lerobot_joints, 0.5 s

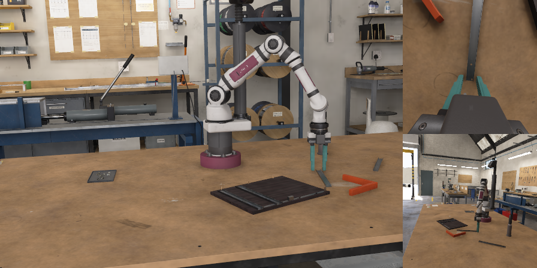R joints -57 44 105 -10 35 65, 216 335 14, 1 0 -100, -27 -96 0, 31. Camera 1698 -378 447, -97 17 -18, 18 98 -3
{"j1.pos": -57.3, "j2.pos": 44.3, "j3.pos": 105.2, "j4.pos": -9.9, "j5.pos": 35.3, "j6.pos": 64.6, "grip.pos": 39}

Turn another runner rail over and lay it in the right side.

{"j1.pos": -53.4, "j2.pos": 45.0, "j3.pos": 102.6, "j4.pos": -10.5, "j5.pos": 37.6, "j6.pos": 60.0, "grip.pos": 39}
